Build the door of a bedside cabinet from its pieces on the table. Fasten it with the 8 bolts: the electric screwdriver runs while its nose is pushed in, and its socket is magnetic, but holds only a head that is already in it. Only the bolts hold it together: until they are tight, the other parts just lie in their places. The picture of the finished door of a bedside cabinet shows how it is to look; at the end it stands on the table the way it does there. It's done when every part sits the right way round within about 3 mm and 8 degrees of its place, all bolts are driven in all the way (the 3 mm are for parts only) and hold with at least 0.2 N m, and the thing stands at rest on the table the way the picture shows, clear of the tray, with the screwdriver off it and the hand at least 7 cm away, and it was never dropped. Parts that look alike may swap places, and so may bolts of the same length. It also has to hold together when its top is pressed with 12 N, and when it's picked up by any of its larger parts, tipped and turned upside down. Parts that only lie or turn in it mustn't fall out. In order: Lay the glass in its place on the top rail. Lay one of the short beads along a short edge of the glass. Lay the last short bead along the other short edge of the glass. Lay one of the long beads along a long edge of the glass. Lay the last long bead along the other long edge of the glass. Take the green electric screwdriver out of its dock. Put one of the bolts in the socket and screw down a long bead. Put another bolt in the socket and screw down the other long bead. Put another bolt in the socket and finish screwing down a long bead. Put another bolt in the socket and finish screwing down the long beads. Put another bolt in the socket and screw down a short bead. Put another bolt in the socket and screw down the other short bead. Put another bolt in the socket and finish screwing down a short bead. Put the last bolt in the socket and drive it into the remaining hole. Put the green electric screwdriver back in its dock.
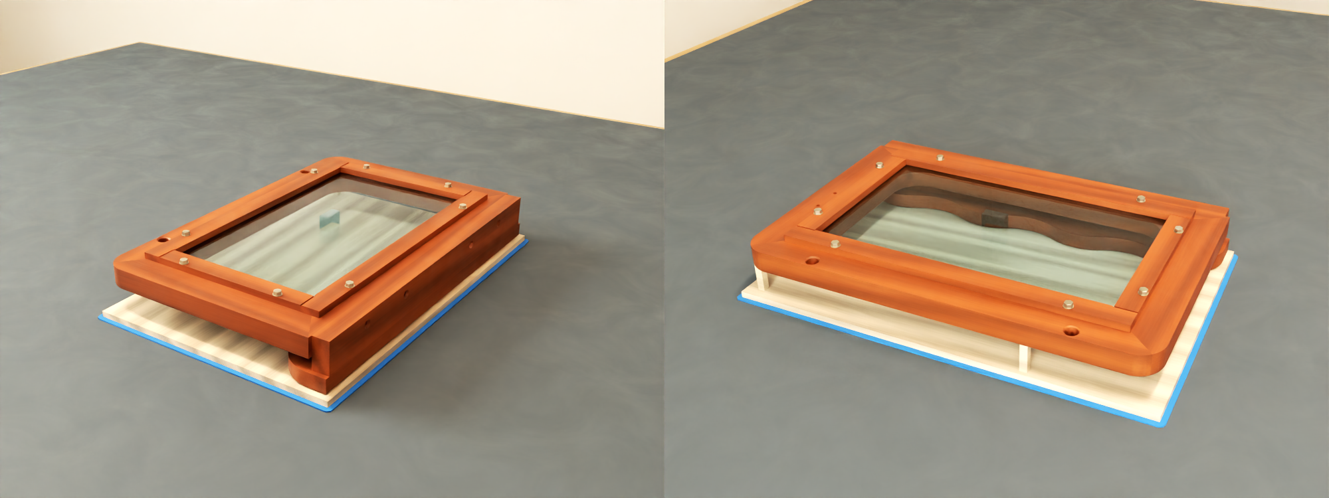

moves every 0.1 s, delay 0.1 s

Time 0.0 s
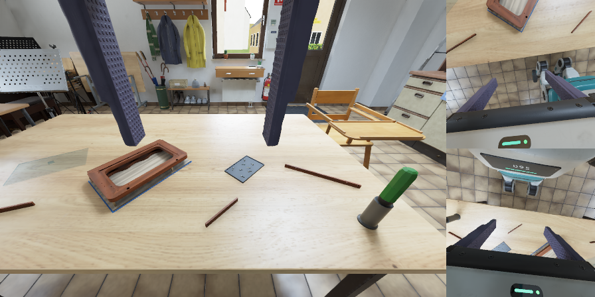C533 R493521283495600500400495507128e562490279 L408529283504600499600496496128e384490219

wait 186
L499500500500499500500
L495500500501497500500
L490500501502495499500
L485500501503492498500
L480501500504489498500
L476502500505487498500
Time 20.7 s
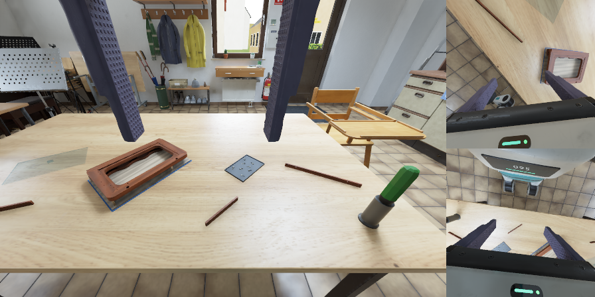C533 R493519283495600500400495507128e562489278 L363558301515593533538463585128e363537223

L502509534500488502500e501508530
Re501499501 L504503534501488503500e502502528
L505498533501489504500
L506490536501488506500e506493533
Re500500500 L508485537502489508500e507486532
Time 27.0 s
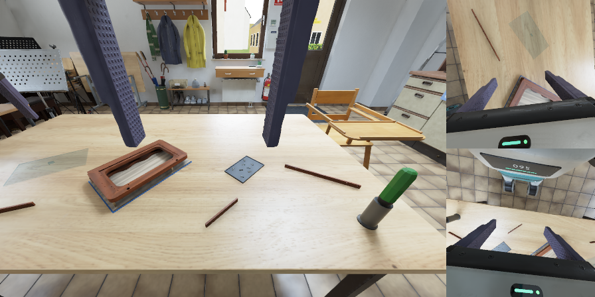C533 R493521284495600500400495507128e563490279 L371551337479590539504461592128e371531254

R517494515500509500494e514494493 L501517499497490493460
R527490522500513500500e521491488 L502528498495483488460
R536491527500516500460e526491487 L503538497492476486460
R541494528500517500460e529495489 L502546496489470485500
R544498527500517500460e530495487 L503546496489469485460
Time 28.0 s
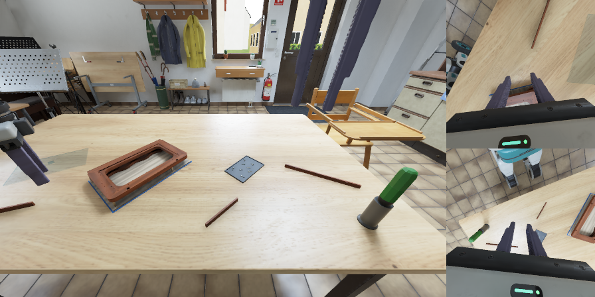C533 R535520309495600502419495559030e592485264 L373582335498600503431496572048e375538263

R550513509500515499500e531511488
R550513505500514499500 L500500500
R550514502500514499500
R550518499500514499500
R548520496500514500500e531517481
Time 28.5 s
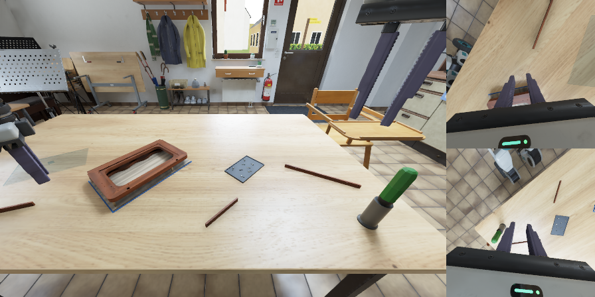C533 R564528312496600503439495579030e610494257 L373582335498600504430496572030e375538263

R547520493500514500500
R545523490500515499500
R543527489500515499500
R539529488500514499500
R535530487500513500500
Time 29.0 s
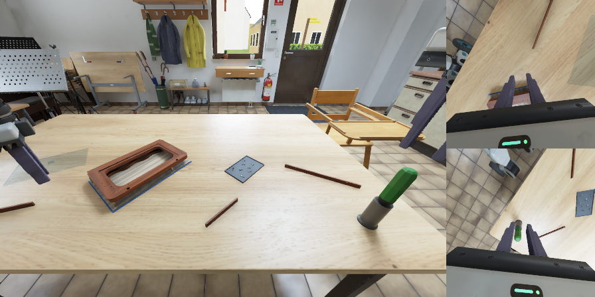C533 R589542307497600504464495593030e626508245 L373582335498600504430496572030e375538263

R528527489500511500500
R519519493499508499500
R510510496499505499500
R503504498
hold
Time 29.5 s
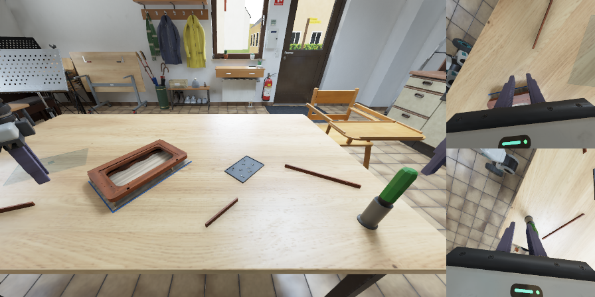C533 R598552304498600504476495597030e632517240 L373582335498600504430496572030e375538263

hold
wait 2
B499500502
R498500503500499500500 L497500496 B495500509
R493500507500498500500 L491500490500498500500 B489500520
R487499512500496500500 L483500482500496500500 B483500533
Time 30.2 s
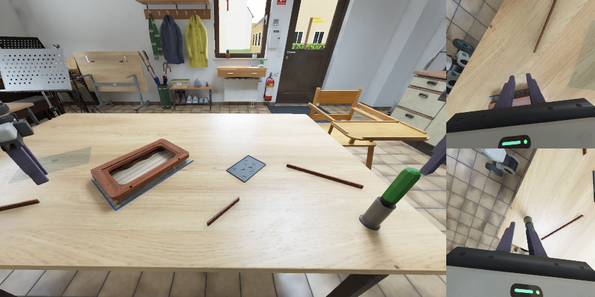C534 R597552306498600504475496597030e631515241 L371582333498600503429496571030e373538261

R484499515500495500500 L480500478500495500500 B478499544
R483500515501495500500 L480500477500495500500 B473498553
R484500513501496500500 L482499478500496500500 B468498561
R486499512501496500500 L484499480500496499500 B465498567
R487499510500497500500 L486500484500497499500 B463498572
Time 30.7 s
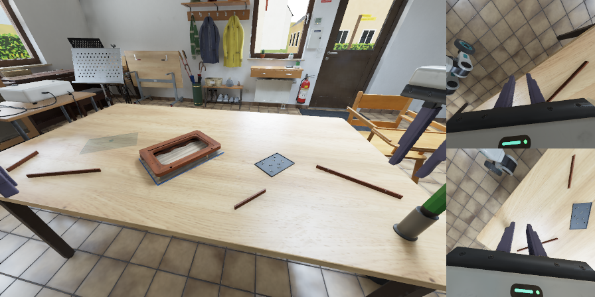C533 R588552314498600504466496594030e626510249 L361582321498600503424496564030e369539251

R490500508500498500500 L490500488500498500500 B462497574
R494500505501498500500 L494499491500498500500 B462497574
L498499496 B463497572
R501501499 L501500501 B465498569
R504501497500501501500 L504500506500501501500 B468498563
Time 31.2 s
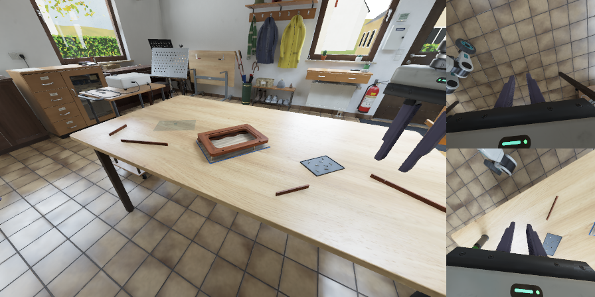C533 R585552316498600504464495593030e625509252 L358582318498600503422496562030e367540247

R508500495500502501500 L508500510500502501500 B472498556
R511500492500503500500 L512500514500503500500 B477499547
R513501490500504500500 L514500517500503500500 B482500536
R515501488500504500500e509506485 L517500521499504500500 B487500525
R518501485500505500500 L520500523499505500500 B493500513
